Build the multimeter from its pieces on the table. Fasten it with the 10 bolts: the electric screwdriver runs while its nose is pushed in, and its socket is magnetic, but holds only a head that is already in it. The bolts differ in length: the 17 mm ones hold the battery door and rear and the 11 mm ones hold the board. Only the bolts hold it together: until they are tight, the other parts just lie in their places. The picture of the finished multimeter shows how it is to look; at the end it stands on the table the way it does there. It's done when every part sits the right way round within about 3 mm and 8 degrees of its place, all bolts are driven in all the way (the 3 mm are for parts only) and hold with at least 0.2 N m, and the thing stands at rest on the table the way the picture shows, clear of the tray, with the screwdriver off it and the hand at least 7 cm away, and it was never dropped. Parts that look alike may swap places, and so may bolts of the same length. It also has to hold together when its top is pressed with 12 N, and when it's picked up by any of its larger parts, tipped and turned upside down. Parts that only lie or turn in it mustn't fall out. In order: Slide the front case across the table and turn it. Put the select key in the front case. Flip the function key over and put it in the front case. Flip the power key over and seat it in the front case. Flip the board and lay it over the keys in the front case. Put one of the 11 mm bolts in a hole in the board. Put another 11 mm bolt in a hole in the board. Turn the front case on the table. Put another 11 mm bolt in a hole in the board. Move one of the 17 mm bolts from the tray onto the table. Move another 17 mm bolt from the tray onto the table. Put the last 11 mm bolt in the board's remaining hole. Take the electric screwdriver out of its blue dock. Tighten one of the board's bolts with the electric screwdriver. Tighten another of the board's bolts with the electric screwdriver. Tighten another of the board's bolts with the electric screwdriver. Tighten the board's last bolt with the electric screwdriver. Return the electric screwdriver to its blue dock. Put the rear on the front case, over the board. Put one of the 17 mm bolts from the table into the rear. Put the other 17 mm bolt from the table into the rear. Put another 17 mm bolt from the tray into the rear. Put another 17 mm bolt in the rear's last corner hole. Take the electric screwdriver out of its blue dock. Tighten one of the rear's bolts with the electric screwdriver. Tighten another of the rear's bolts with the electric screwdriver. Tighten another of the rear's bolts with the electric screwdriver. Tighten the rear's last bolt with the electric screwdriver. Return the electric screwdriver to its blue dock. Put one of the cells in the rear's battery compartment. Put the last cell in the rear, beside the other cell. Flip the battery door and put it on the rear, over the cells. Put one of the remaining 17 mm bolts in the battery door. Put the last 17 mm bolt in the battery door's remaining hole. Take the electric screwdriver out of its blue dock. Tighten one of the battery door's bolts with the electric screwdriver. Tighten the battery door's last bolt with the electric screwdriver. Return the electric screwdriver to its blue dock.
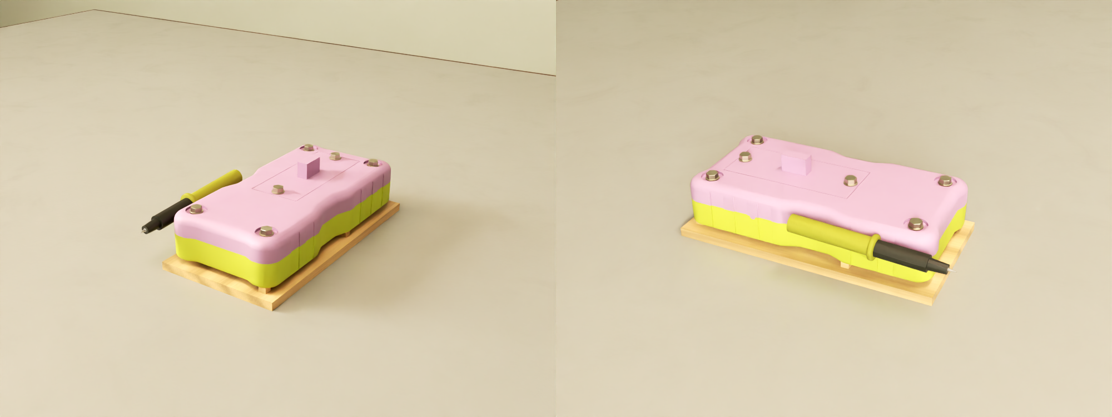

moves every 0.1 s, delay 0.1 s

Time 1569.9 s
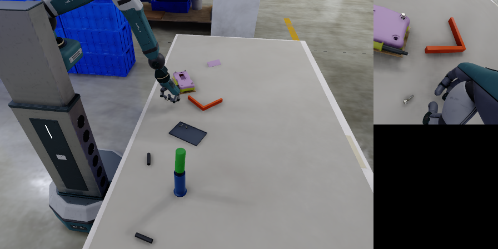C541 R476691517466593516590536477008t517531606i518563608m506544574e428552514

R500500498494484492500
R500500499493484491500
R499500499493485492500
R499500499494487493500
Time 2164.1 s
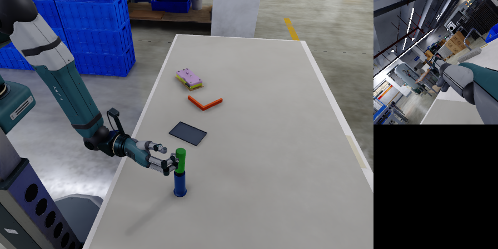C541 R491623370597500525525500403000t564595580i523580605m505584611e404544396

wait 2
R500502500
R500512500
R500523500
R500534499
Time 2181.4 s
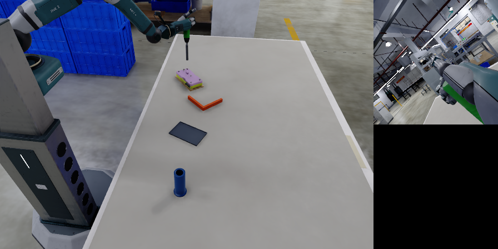C541 R505614591534505594593486467000t567595579i522546579m505545578e410555517

hold
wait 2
R500502500
R500512499
R501522499
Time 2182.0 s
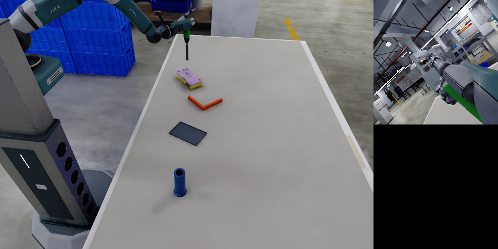C541 R505614591534505594593486467000t567595579i522546579m505545578e410555517

R502532499
R502535498
R502531498
R501522498
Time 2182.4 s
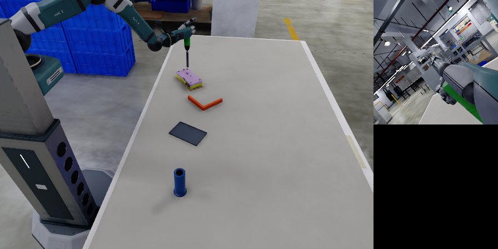C541 R506626591534505594593486467000t567595579i522546579m505545578e413564519

R500511498499500500500
R500503499
hold
hold
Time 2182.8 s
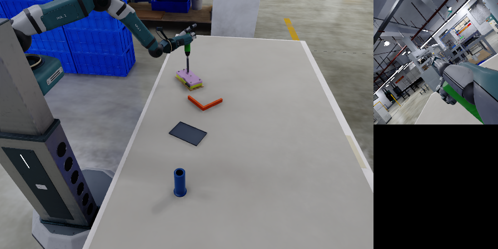C541 R506632591534505594593485467000t567595579i522546579m505545578e414569520

hold
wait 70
R500500500500500500500
R500503500501500498500
R500506500502500496500
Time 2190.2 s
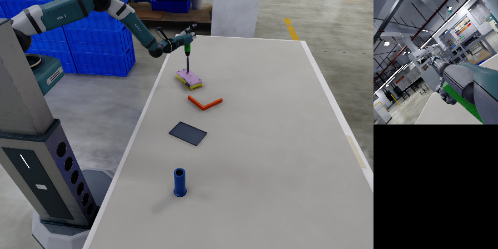C541 R506632591534504594593485467000t567595579i522546579m505545578e414569520

R500509499502500495500
R500508499501500496500
R500505499
R500502500500500499500
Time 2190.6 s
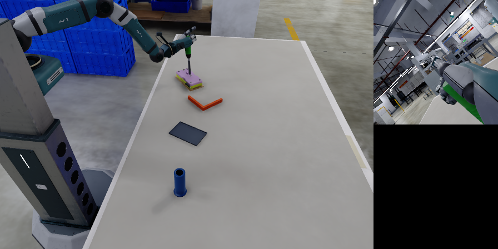C541 R506635591535500594592481466000t567595579i522546579m505545578e415575520

R500502500
R500502500
R501500499
R501500498
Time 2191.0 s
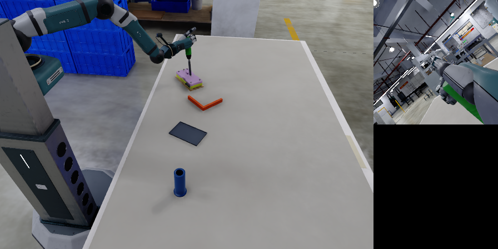C541 R506636591535499594592480466000t567595579i522546579m505545577e416577520

hold
R501500499
R501500498500500500500
hold
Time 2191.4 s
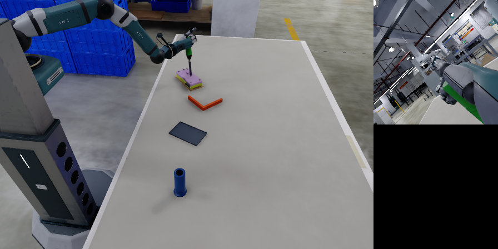C541 R507636590535499594592480466000t567595579i522546579m505545577e416577520

R501501498
R501501498
R501501498
R502500497501500501500
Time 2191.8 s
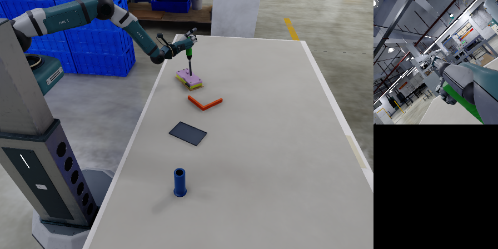C541 R507636589535499594592480465000t567595579i522546579m505545578e416577520

R504499493504501503500i500499494
R506497490506501504500
R507497488508501505500
R507498489508501505500
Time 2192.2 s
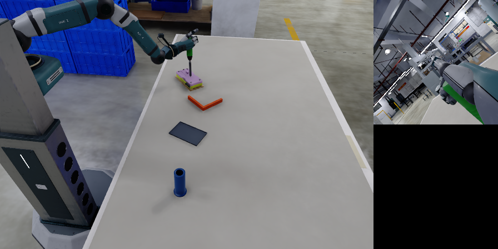C541 R509636586536495593592486463000t567595579i522545579m505545577e417577519

R506499491506500504500
R504500494505500503500i501499493
hold
hold
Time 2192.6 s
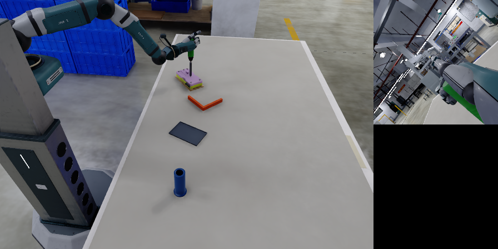C541 R511634583537490592592494462000t567594579i522545579m505544577e417576517

hold
hold
hold
R500502500
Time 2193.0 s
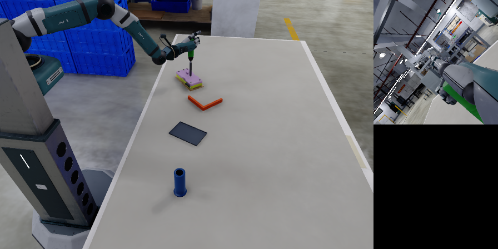C541 R511634583537490592592494462000t567594579i522545579m505544577e417576517

R500503500
hold
R500503500
R500504500
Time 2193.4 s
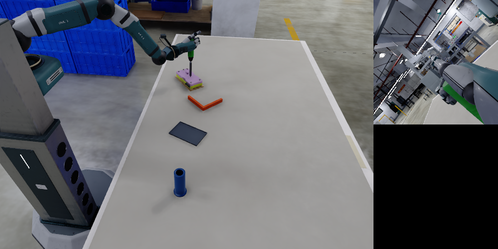C541 R511635583537490592592494462000t567594579i522545579m505544577e417576517

hold
R500504500
hold
R500504500
R500504500
hold
R500504500
hold
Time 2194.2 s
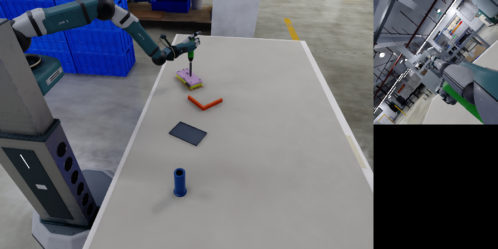C541 R511635583537490592592494462000t567594579i522545579m505544577e418577517

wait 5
R505504498502500503500
R511504497502501506500
R513504497502501507500
R511505497502501506500
R506504495504501504500
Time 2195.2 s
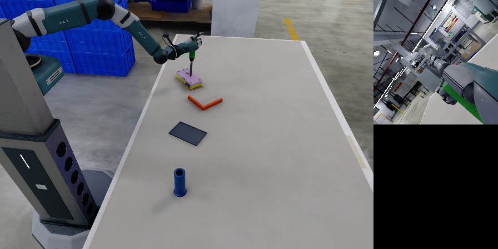C541 R514636582538491592592499461000t567594579i522545579m505544577e418576516

R501502492505501500500
R494501490506501497500
R489501489507500494500
R486501492505500492500
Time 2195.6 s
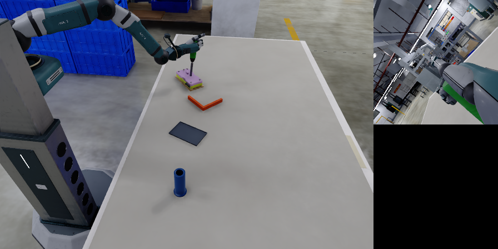C541 R516635580539489591592504461000t567594579i522545579m505544577e418577516

R484502497502500490500
R484503504499499490500m500500493
R486504509497499492500
R490505513494499494500
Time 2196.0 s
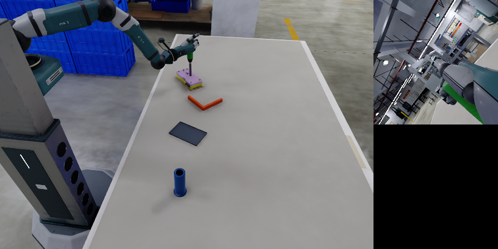C541 R509634578537481591592493461000t567594579i522545579m505544577e418579516

R495506515492500497500
R500507516491499500500
R505507515492499503500
R510506511494500506500
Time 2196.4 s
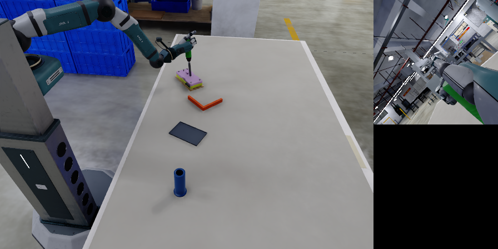C541 R507636584536489593592485463000t567594579i522545578m505544577e417579519

R514505507496500509500
R516504501499501510500
R516503496502501509500
R514502490505502508500
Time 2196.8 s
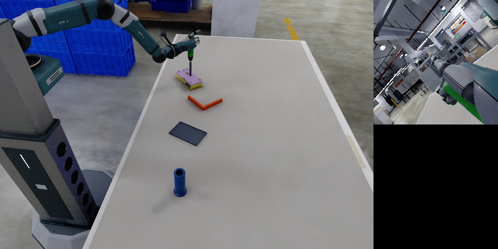C541 R512637588536499593593492464000t567594579i522544578m505544577e417577519

R511501486507502506500
R503500487507501501500
R494499491506500496500
R489500495503500493500
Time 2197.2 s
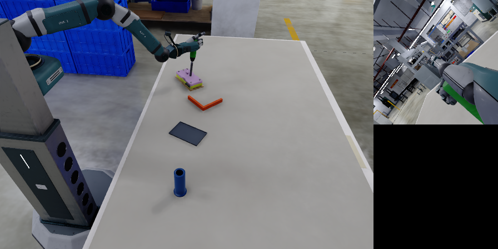C541 R516637584538495592592502462000t567594579i522544578m505544577e418577517

R488501499501500493500
R492502501500500495500
hold
hold
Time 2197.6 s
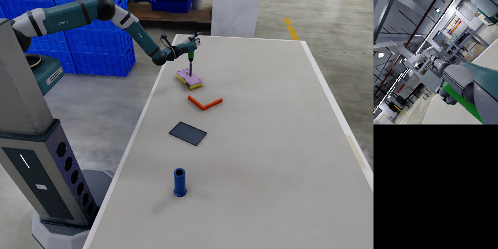C541 R512636583538490592592495462000t567594579i522545578m505544577e418577517

R499502500
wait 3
R500503501
R500504501
hold
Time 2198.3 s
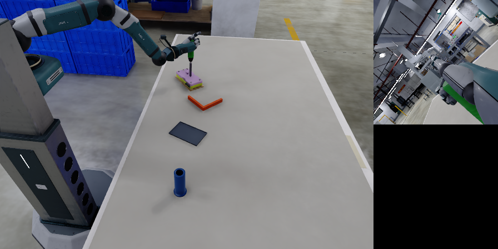C541 R511636583537490592592494462000t567594579i522544578m505544577e418578517

R499504500
R499505500
hold
R500505500
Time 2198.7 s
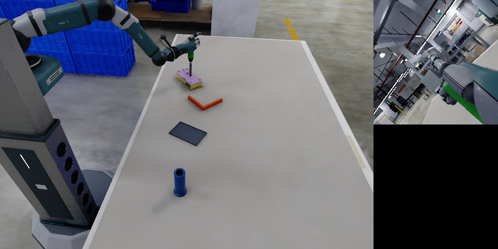C541 R511636583537490592592494462000t567594579i522544578m505544577e418578517

R500505500
hold
R499506500
hold
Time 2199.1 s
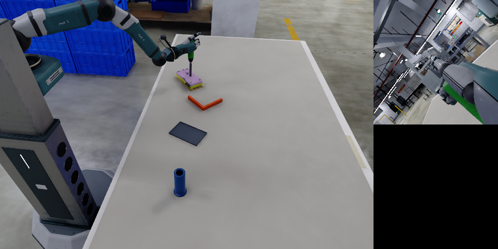C541 R511636583537490592592494462000t567594579i522544578m505544577e418578517

R500506500
R500506500
hold
R499507499
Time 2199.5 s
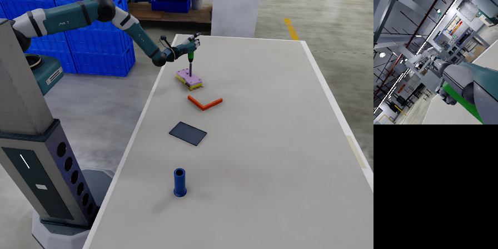C541 R511637583537490592592494462000t567594579i522544578m505544577e418579517

R500507499501500500500
R500507500
R500508500
hold
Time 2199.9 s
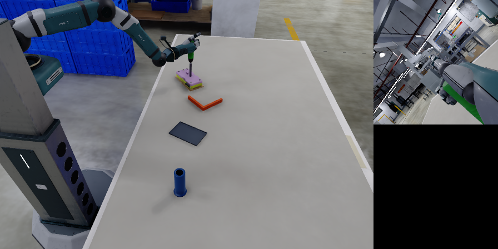C541 R511637583537490592592494462000t568594579i522544578m505544577e418579517

R500508499
hold
R500508500
hold
